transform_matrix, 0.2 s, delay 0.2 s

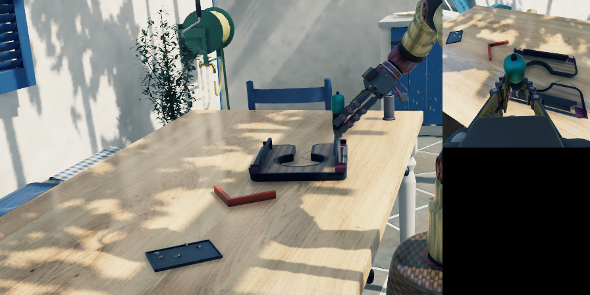R 376 -458 155, 67 33 -66, 43 -90 0, 30. Base. Camera 21 1320 591, 36 -89 -26, -93 -36 -8
matrix: 0.599 0.435 0.672 0.376 0.288 -0.901 0.326 -0.458 0.747 -0.002 -0.665 0.155; gripper: 0.030
base: 0.000 0.000 0.000

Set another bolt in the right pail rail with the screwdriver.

matrix: 0.603 0.435 0.669 0.375 0.289 -0.901 0.324 -0.459 0.743 -0.002 -0.669 0.154; gripper: 0.000
